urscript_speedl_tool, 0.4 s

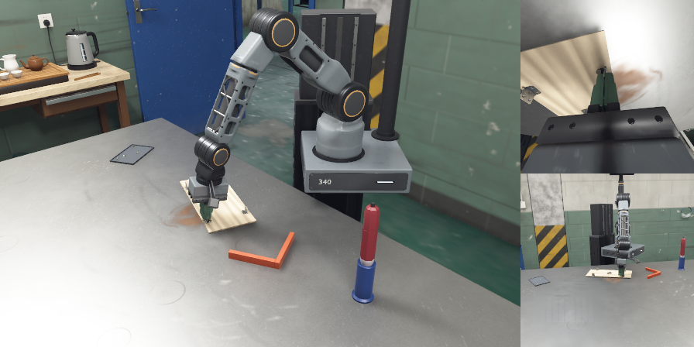R -161 684 1069, -16 99 1, -91 -15 -40, 0. Base. Camera 1477, -1 47 88, 100 2 0

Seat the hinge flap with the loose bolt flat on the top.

speedl(in_tool([0.000, 0.002, 0.005, 0.18, 0.15, 0.00]), a=5)
rq_move(254)
set_base([0.000, 0.000, 0.000])
